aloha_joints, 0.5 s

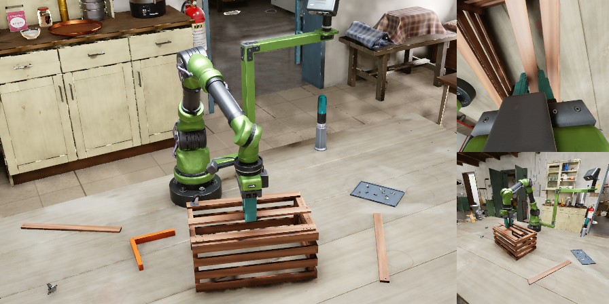R joints 14 21 16 93 -28 79 -92, 428 -17 182, -1 0 -100, 95 -31 -1, 23. Camera 1514 -548 981, -81 36 -46, 42 90 -4
[0.253, 0.366, 0.272, 1.622, -0.497, 1.385, -1.606, 0.24]

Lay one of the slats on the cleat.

[0.252, 0.380, 0.269, 1.652, -0.484, 1.326, -1.577, 0.01]
